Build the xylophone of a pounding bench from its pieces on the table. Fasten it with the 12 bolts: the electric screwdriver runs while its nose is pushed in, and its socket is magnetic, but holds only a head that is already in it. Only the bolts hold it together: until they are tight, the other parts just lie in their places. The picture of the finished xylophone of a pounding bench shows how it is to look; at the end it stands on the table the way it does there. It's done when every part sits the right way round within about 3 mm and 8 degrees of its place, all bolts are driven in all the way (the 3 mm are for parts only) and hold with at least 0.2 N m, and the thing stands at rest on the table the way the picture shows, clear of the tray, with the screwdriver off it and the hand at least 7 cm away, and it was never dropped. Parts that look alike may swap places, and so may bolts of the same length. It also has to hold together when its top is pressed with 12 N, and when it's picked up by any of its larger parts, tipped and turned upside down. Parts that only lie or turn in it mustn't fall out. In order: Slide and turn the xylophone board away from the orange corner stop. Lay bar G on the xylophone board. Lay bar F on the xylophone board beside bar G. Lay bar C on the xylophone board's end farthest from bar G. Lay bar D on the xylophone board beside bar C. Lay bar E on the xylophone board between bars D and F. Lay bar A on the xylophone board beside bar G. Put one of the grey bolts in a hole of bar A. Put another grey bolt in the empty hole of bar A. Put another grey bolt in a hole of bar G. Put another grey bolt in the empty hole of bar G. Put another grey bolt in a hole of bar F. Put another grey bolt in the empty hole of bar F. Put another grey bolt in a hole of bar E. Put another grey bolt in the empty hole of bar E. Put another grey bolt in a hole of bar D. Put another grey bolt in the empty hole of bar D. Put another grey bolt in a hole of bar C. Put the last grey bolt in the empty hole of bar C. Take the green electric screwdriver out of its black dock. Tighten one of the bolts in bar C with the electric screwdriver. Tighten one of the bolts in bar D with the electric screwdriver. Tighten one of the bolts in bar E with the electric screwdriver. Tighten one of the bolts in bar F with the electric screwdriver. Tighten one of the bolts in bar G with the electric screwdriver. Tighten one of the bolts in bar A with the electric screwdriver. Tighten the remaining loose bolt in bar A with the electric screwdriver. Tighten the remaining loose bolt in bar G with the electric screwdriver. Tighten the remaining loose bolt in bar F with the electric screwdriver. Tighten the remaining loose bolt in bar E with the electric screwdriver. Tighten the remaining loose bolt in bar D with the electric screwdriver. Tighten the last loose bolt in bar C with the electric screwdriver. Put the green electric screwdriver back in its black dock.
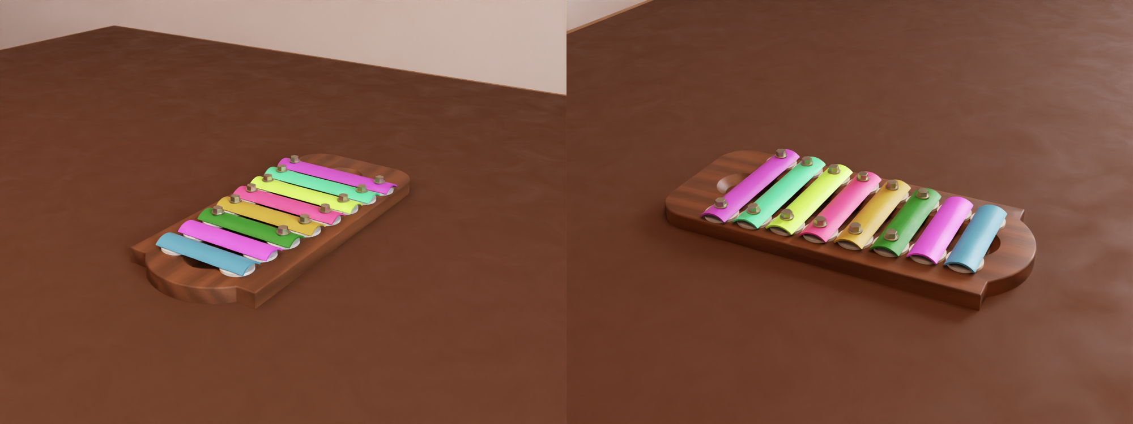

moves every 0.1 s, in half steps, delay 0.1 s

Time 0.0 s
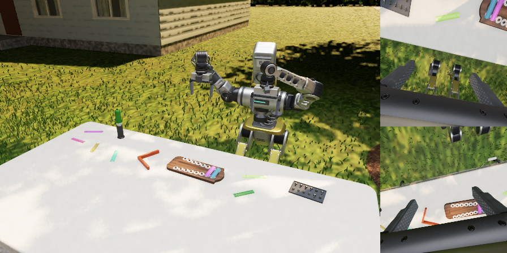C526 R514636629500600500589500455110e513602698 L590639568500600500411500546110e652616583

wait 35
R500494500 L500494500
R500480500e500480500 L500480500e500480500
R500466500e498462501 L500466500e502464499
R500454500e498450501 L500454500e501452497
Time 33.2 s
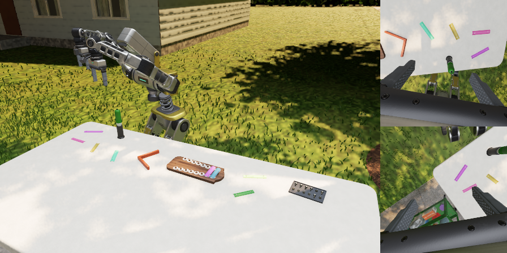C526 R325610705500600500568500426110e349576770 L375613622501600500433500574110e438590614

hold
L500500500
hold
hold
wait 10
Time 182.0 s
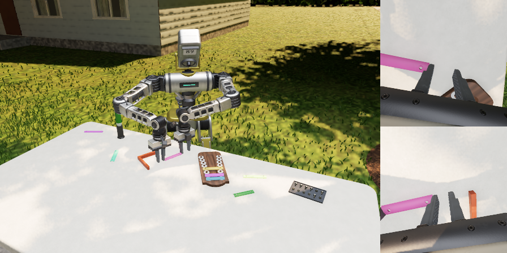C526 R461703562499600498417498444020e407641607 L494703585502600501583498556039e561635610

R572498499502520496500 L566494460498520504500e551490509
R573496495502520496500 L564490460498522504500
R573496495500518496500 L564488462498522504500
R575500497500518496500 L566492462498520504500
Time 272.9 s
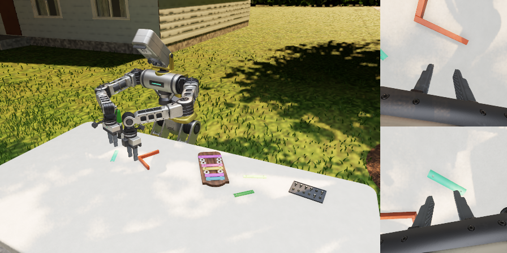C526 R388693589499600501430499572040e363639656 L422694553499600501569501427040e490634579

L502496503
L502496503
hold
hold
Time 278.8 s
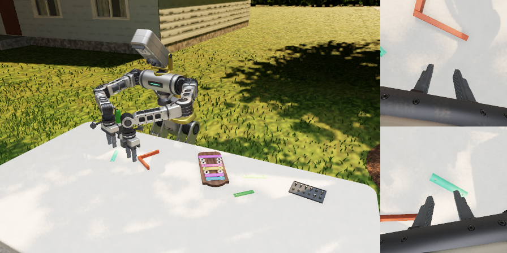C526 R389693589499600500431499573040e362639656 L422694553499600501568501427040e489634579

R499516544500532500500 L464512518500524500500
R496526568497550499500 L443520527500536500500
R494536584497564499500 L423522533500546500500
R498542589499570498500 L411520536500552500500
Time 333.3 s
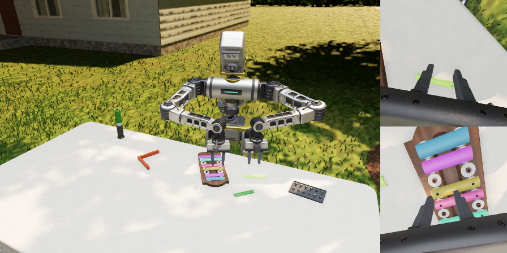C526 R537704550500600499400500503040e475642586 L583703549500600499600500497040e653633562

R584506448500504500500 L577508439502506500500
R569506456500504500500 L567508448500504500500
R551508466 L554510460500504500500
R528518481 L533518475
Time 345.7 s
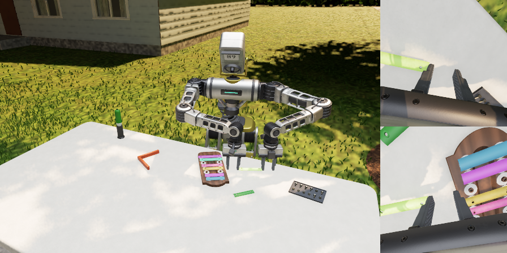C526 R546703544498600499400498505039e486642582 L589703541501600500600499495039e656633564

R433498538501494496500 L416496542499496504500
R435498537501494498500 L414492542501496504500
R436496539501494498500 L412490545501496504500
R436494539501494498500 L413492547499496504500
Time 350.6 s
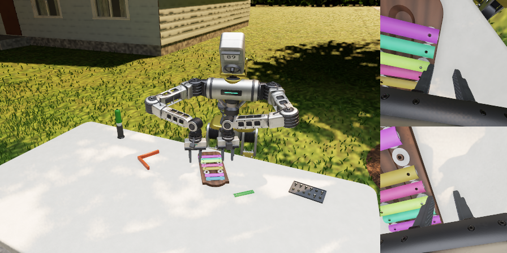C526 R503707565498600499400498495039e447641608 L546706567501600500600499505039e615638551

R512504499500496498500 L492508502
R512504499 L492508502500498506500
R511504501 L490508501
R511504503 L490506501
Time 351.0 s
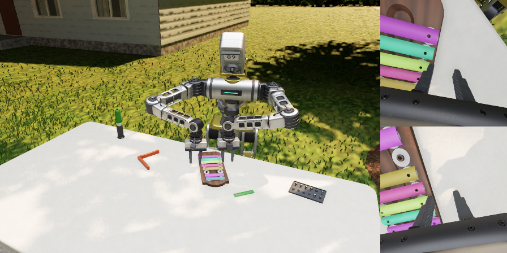C526 R503708564497600499400497494039e448641607 L546708567500600499600500506039e615639551

hold
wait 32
R511500501 L492500500
R509502502 L494500500
R508502500 L496500499
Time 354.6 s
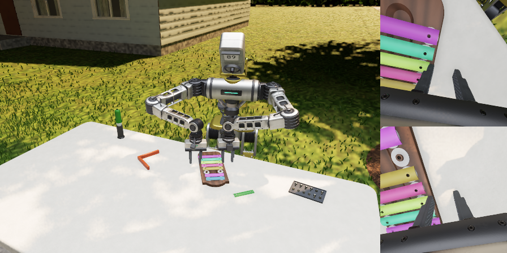C526 R503708565497600499400497494039e447641607 L546709567500600499600501506039e616639551

R506500500
R502500501500498498500 L498500500
hold
R500500502 L500500500
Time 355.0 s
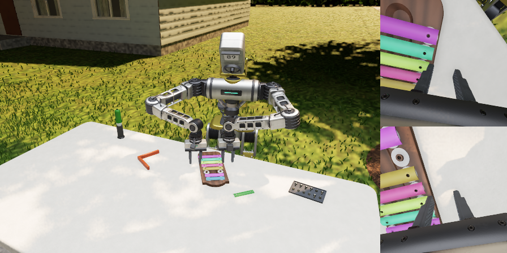C526 R503708564498600499400498493040e447641607 L546709567499600499600501506040e616639551

R498500500 L502500501
R494500500 L504500501
R492500500 L506500500
R494500500 L506500500
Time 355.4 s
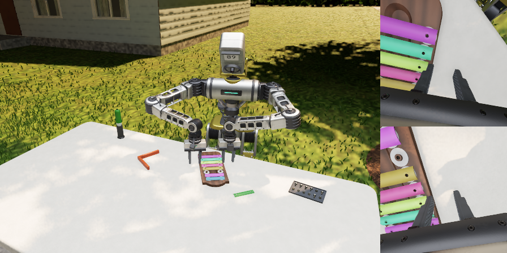C526 R502708564498600499400498493040e447641608 L547709567498600499600502506040e617639551

hold
hold
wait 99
R500492500 L500494500
R500480500 L500482498
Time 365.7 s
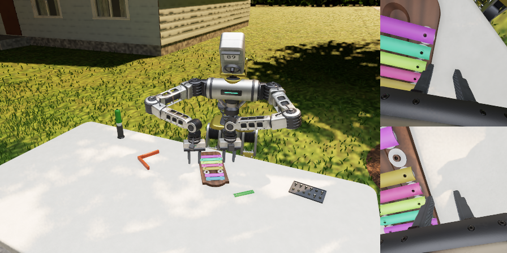C526 R502707564498600499400498493040e446641608 L548708567498600499600502506040e618639551

R499466502 L501470496
R497454503 L504462493500498500540
R484454510 L508472473500496500540
R466462519 L509490446500494500540
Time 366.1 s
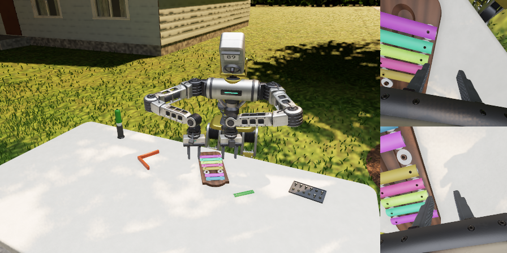C526 R500698566498600498400498493040e445637610 L549701564498600499600502507080e620636551

R444466531 L511504423500492498530
R428464541501500498500 L514510410501492498500
R423460546 L514508401502490500500
R421456545 L513504398500490500500
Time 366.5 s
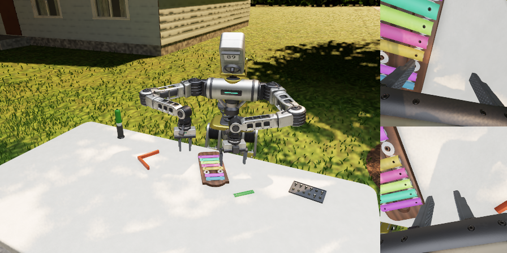C526 R486690574500600499400500493040e436633626 L551703545499600500599501514110e623636551

R420456543 L513502398498490500500
R420458543 L518504399498490499500
R425462538 L518506399500490498500
R432468534502500500500 L516506399500490500500
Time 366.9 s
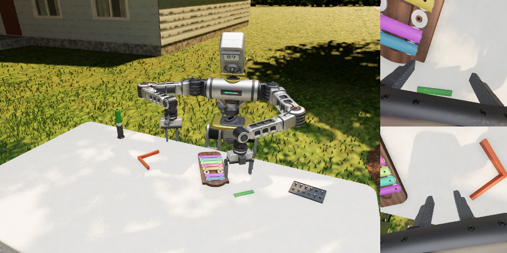C526 R468681583500600499400500493040e432630645 L555704522500600500598500522110e621637551

R450476523 L514506410498490500500
R472486513 L512506425498492499500
R489494507 L506514449
L502522477498498500500
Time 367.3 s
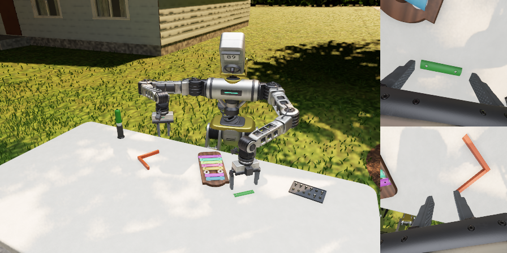C526 R461677587500600499400500493040e431630652 L558705506500600500596500527110e613639551

L500522494
L500516498
L496510501
L498504500
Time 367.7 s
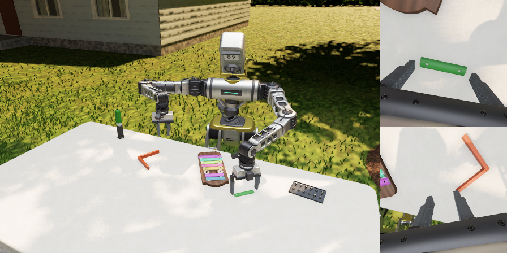C526 R461677587500600499400500493040e431630652 L557709505499600500596501528110e612641551

hold
hold
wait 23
L498506500
L498514500
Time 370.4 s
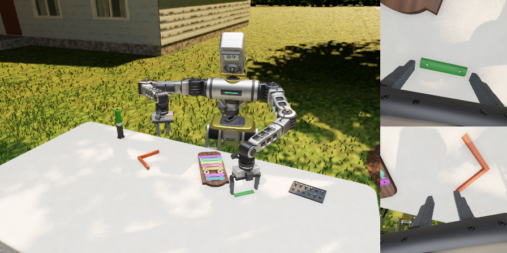C526 R461677587500600499400500493040e431630652 L557710505499600500596501528110e612641551

L498516499
L498512499
hold
L500502500
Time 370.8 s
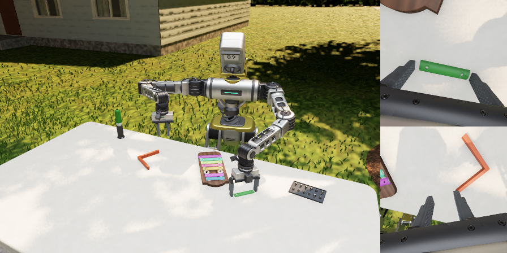C526 R461677587500600499400500493040e431630652 L557712505499600500596501528110e611642552

L500500500502500500497
hold
L500500500
L502500500500500500497
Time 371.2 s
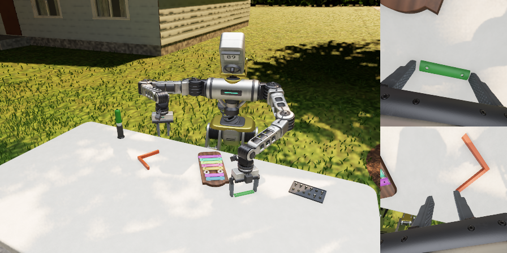C526 R461677587500600499400500493040e431630652 L557712505500600500596500528107e610642552

hold
L500500500500500500497
hold
L500500500500500500497
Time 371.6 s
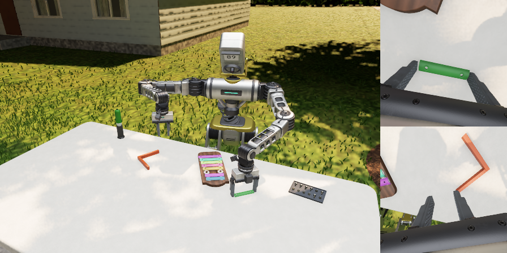C526 R461677587500600499400500493040e431630652 L557712505500600500596500528101e610642552

hold
L500500500500500500497
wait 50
L500492502
L500480502
L500466502
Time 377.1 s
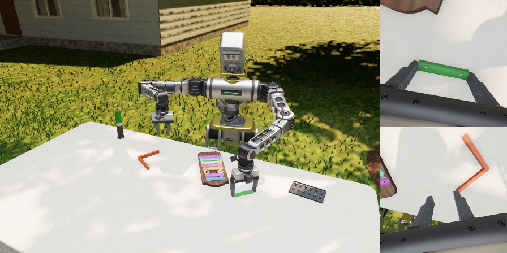C526 R461677587500600499400500493040e431630652 L557711505500600500596500528099e611641551

L498458507
L483468521500504500500
L465486542500508500500e496484499
L449492558500510500500
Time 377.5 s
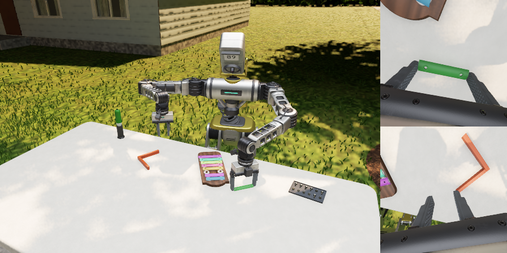C526 R461677587500600499400500493040e431629652 L555704509500600500597500526099e612637551

L439492569502512500500
L434494574502514500500
L433494577502514500500
L432496581502512500500
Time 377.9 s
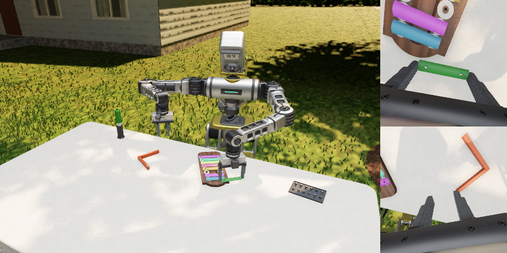C526 R461677587500600499400500493040e431629652 L541702524500600501599500516099e606636551

L432496581502512501500
L443498568500512502500
L457500552500510502500
L475510531502506500500
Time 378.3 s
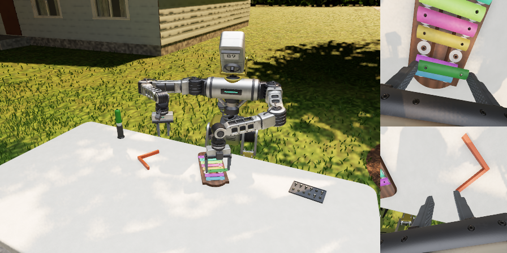C526 R461677587500600499400500493040e431629652 L528702540500600501600500507099e598637553

L488520511
L497520503
L500514502
L502508501
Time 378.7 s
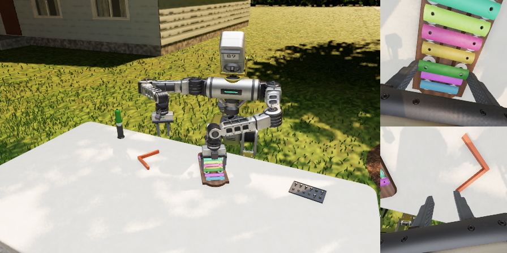C526 R461677587500600499400500493040e431629652 L525705543500600502600500506099e596639553

L502504500
hold
hold
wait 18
L501500504498502500500
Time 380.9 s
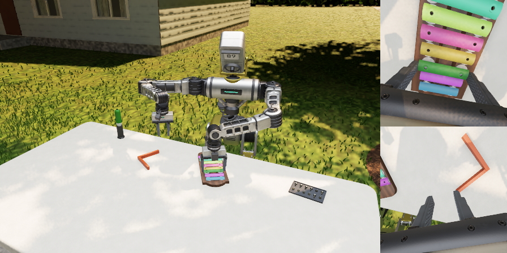C526 R461677587500600499400500493040e431629652 L525706543500600502600500506099e596639553

L501500504496502501500
L500504502
L500508500
L500510500
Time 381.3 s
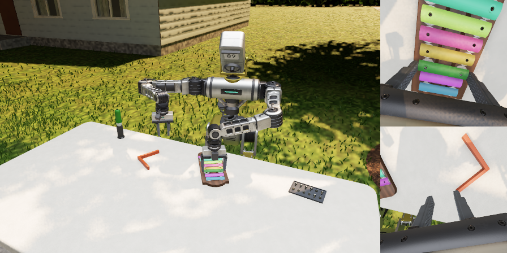C526 R461677587500600499400500493040e431629652 L526707544500600500600500505099e596639553

L500506500
L500504500
L500502500500500500512
hold
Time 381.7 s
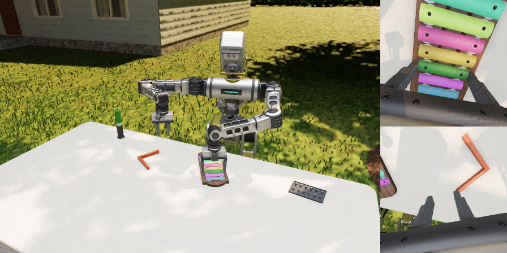C526 R461677587500600499400500493040e431629652 L526708544500600500600500505102e596640553

L500500500
hold
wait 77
L500492502
L500482502
